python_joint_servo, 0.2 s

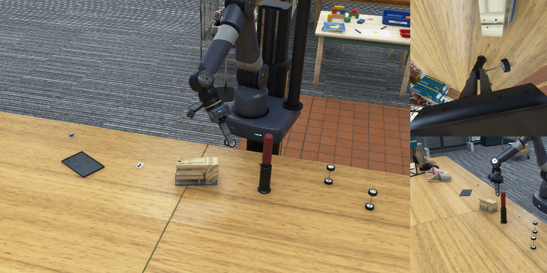R joints 4 28 94 41 60 22, 499 97 176, 12 56 -82, -71 -53 -47, 9. Torso joints 430. Base. Camera 1893 699 1120, -76 -38 -53, -45 89 1
arm.servo_j([0.068, 0.480, 1.642, 0.715, 1.041, 0.382])
arm.gripper.move(0.009)
torso.move(0.430)
base.move(0.000, 0.000, 0.000)

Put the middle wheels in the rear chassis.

arm.servo_j([0.108, 0.611, 1.408, 0.541, 1.234, 0.599])
arm.gripper.move(0.000)
